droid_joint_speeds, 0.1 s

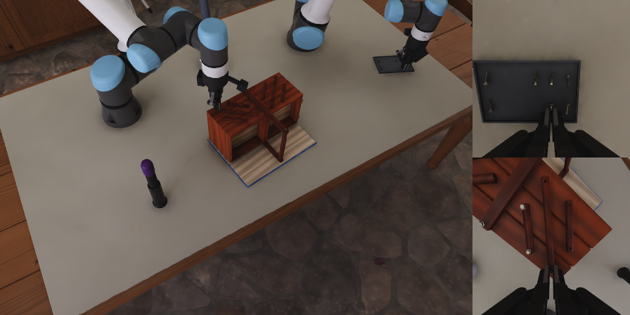R joints 20 -13 122 108 88 -27, 357 -160 206, -3 1 -100, 74 -67 -3, 5. L joints -54 11 132 143 90 -79, 413 677 29, -1 0 -100, 42 91 0, 3. Camera 1093 -509 1119, -48 27 -83, 49 87 0

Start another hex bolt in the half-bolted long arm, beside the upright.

[0.03, 0.04, -0.01, -0.01, 0.04, -1.68, 1.00, 0.00, 0.00, 0.00, 0.00, 0.00, 0.00, 0.96]
